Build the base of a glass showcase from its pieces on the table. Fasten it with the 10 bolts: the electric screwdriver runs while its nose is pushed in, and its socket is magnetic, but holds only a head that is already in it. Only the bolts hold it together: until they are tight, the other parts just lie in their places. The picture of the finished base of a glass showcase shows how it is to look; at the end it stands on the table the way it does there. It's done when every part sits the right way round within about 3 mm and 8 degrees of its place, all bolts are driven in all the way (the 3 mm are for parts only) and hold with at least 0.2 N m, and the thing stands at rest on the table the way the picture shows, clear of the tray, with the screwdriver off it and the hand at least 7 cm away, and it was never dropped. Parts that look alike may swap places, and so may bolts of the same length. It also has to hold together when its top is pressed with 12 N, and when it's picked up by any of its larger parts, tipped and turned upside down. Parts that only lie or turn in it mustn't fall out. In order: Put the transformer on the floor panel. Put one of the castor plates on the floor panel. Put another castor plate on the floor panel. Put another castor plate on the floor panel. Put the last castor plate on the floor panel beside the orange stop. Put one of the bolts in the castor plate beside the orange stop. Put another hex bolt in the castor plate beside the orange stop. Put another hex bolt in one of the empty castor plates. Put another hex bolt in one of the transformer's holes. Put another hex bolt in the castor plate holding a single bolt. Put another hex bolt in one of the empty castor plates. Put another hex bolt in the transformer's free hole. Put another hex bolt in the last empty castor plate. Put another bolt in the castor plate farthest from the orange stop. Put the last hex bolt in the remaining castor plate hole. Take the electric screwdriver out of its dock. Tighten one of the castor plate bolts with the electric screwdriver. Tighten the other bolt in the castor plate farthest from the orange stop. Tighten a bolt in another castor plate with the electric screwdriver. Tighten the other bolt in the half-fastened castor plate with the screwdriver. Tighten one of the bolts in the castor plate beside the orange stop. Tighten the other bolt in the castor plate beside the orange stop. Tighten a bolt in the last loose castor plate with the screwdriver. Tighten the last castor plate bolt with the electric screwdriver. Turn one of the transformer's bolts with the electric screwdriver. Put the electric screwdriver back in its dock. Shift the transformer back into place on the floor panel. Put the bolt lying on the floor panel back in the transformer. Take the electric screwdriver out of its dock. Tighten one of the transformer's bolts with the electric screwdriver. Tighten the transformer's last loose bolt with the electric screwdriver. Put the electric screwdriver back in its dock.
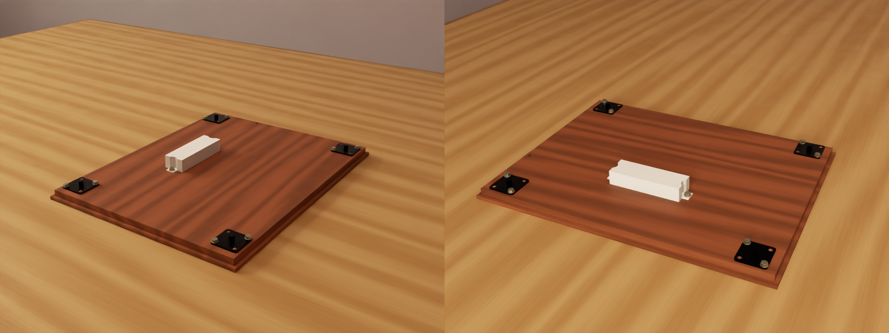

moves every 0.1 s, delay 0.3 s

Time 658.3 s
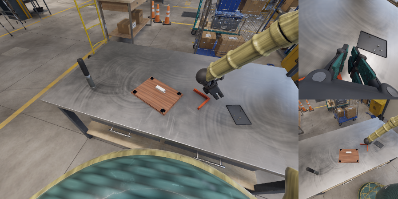C550 R616648381568572509512501401012e612506321

R542502474503490490500
R540509477503491490500
R533513482502492492500e515514500
R524515486502494494500
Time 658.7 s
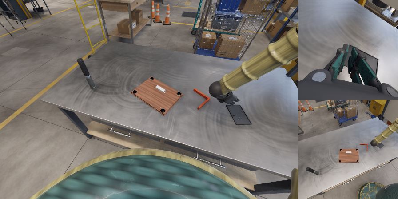C550 R636647370576560523528501404012e616502316

R514511491502497496500
R506507496
R501503499
R500501499
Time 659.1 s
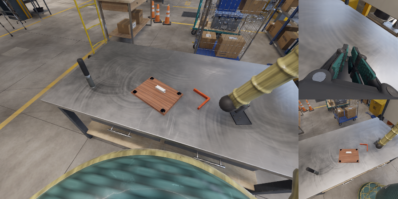C550 R648653363579551533538501407012e622507316

hold
hold
hold
hold
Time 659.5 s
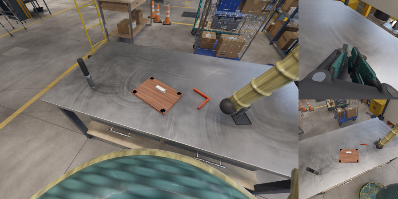C550 R649654362580550533538501408012e623509317

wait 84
R500500501
R501501502
R502504502499499499500
R503506502
R502507502
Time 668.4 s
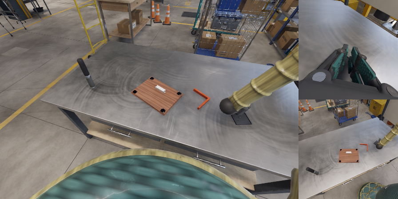C550 R650654362580550533538501408012e623509317

R501506501
R500504500
hold
hold
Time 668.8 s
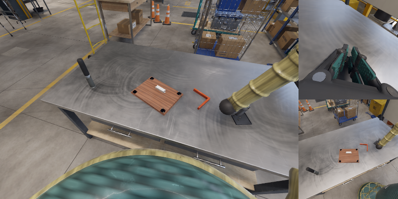C550 R651657363580550533539499408012e623511318

R500500500
hold
hold
hold
hold
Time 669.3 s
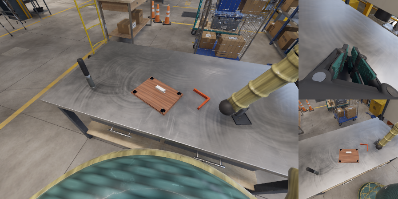C550 R651658363580550533539499408012e623512319

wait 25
R499500500500500500488
hold
hold
hold
hold
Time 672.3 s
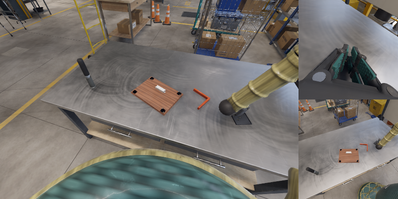C550 R651658363580550533539499408006e623512319

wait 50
R500499500
R500496499
R500491499
R499480500
R498470501
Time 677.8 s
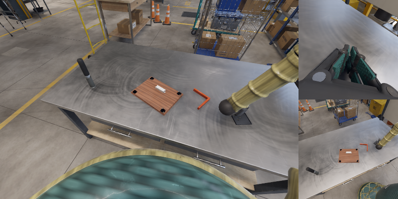C550 R651658363580550533539499408006e623512319

R496465501500498500500
R491466502501495501500e499471476
R483475505502490501500
R475485509503485502500
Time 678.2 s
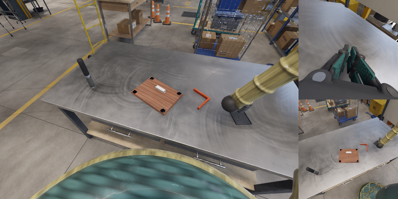C550 R650648363580550534539500408006e621505315

R467494513504480503500
R462499515505477505500
R460501515506476506500e525506484
R460501515506476507500
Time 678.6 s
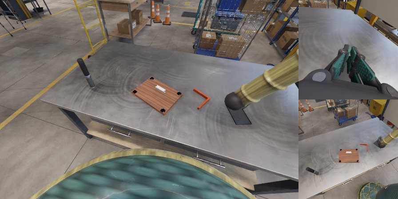C550 R642639366571551549555504416006e621495307

R460500516506475508500
R458499517505475508500
R458500517504475508500
R459501517502475507500
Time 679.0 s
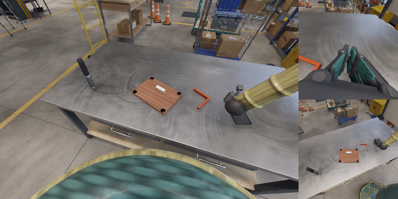C550 R625639373546551573579515440006e628497301

R460500517501474506500
R459499518499474505500
R458499519496474502500
R456499521495474500500
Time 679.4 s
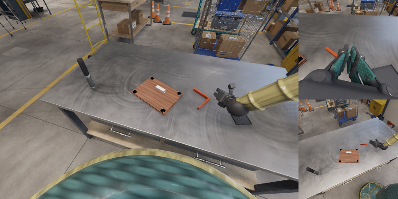C550 R607639380511551585592526472006e639501295

R454500522493474498500
R454501522492475496500
R454500522491476493500
R453499522491477491500
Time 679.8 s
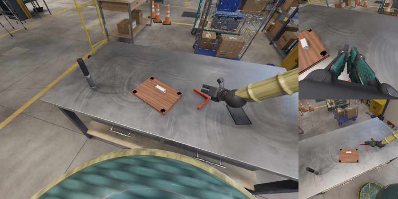C550 R588638389478555580596528506006e643504293

R451499521490478490500
R451498521489479488500
R452498521488480487500
R451499521488482485500
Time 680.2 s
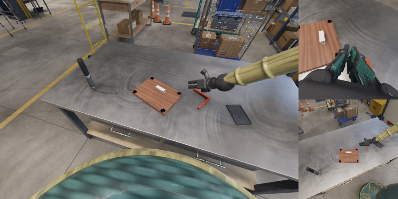C550 R568638398460568561591520536006e636504301

R450499520488483484500
R449500519488485483500
R449501520488487482500
R449503520487488481500
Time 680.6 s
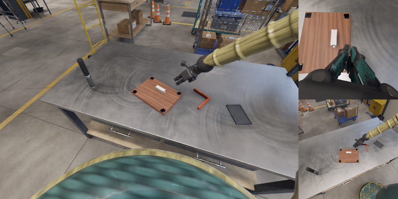C550 R547638407462585536580511559006e620503314

R451506520487491481500
R453509519487493481500
R462514515489496484500
R472518512492498488500
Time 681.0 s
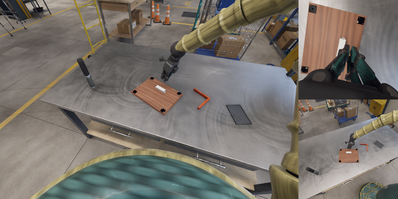C550 R525639416482598512569504572006e590504330

R484521507496499493500
R492521503498500496500
R497518501
R500515500
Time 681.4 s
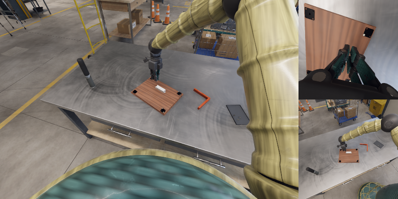C550 R511645422503600496565501576006e560514341

R501510499
hold
R500500500
hold
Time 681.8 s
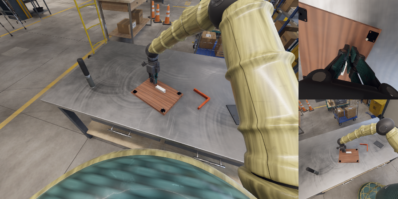C550 R509653422505600495566501576006e554520344

hold
hold
hold
hold
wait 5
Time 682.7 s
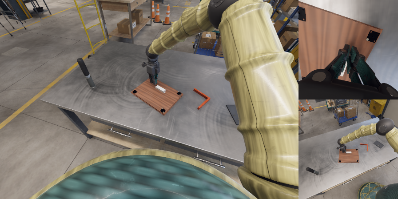C550 R509653422505600495566500575006e554521344

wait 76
R500500499
R500501498
R500503498
R500504499
R500506499
R500506499
R501505499
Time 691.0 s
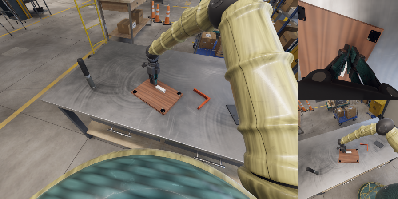C550 R509654422505600495566500575006e554521344

R501503499
R500502499e504502501
R500501499
R501501499
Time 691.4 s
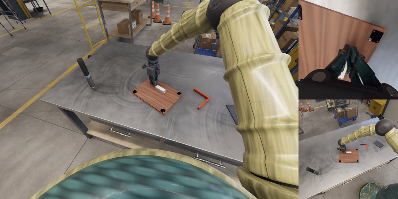C550 R510656421505600495566500575006e554522345

R501502499
R500503500
R500503500
R500503500
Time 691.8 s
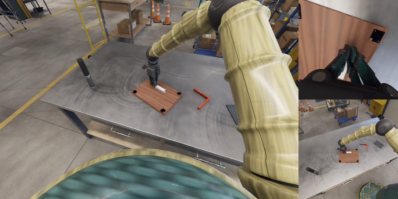C550 R510657421505600495566500575006e555523345

hold
R500501500
hold
hold
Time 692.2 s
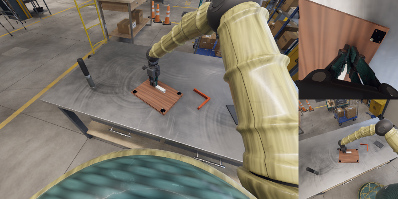C550 R510658421505600495566500575006e555523345

hold
hold
hold
hold
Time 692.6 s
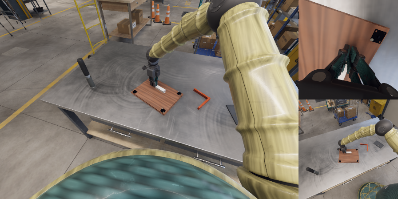C550 R510659421505600495566501575006e555524345

hold
hold
hold
hold
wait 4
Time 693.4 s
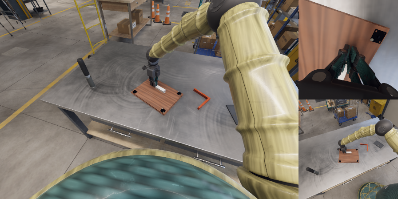C550 R510659421505600495566501575006e555524345

hold
hold
hold
hold
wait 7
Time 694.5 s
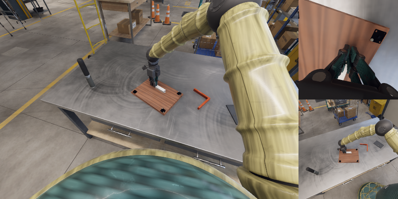C550 R510659421505600495566501575006e555524345

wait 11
R500500500500499500514
R500500500500499500507
hold
hold
hold
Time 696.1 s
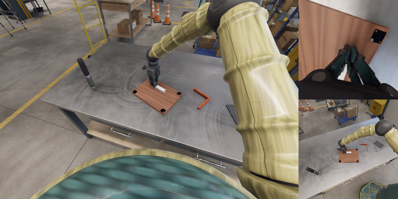C550 R510659421505600495565501576009e555524345

hold
hold
hold
R499500501
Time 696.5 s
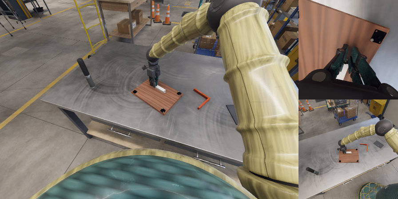C550 R510659421505600495565501576013e555524345

hold
hold
hold
hold
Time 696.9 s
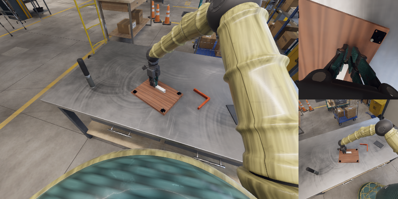C550 R510659421505600495565501576013e555524345

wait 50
R500499500
R500497499
R501493499
R503487498501500501500
R507482495502498502503
R516482490503495503500
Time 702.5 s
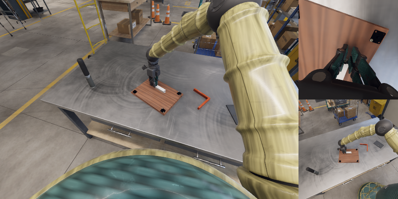C550 R510658421505600495565501576013e555524345

R528487484504493505500
R538492480505491508496
R544495477506489510500
R547496474506488510500e576490478
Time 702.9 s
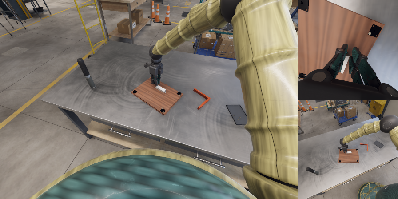C550 R515651418502600499561500579016e560517342

R548496472505487511500e578496475
R550497472505487512500e571496471
R550498472504487512500e565498469
R550499473504488511500e565504468
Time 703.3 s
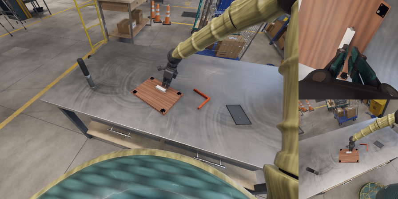C550 R534649408487599507547500588012e586509334

R550499474503488511500e567511465
R551499474502487512500e567517462
R552499474502487512500e564521460
R551498475502487512500e557522461
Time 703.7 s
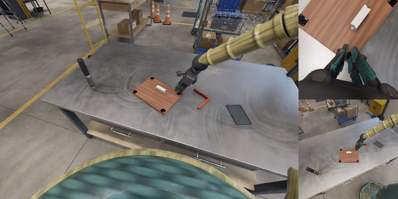C550 R556648396469594510530500595012e616508321

R549499475501487513500e550524462
R550499475500487513500
R551499475500487512500
R551499476499487512500
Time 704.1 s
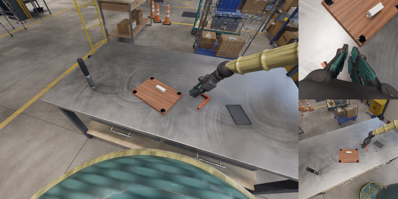C550 R577648385450587505511500599012e643516304

R550499477498487512500
R548500477498487512500
R548501476497487512500
R550501476496487512500
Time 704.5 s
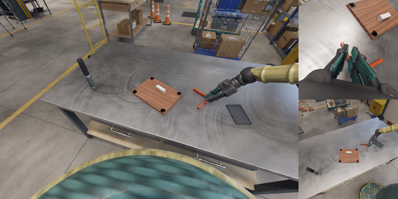C550 R599647374435575495492500600012e663530286

R550501478496487512500
R548505480496488511500
R543509483496489509500
R532513487496491507500
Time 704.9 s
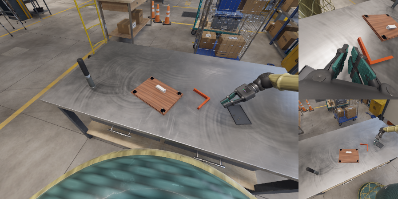C550 R621647364424562479474500596012e673543276

R520513491497494504500
R509509496498496502500
R503504499
hold
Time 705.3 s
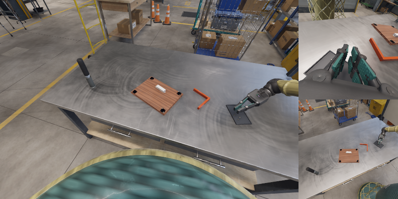C550 R637652357420550466461499592012e674553277

R499500500
hold
hold
hold
hold
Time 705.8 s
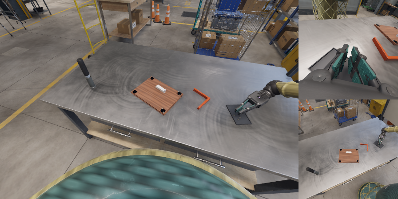C550 R639654356421549464458500591012e674555279

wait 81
R498500500
R497501499
R496503498
R496504498
R496505498
R497506499
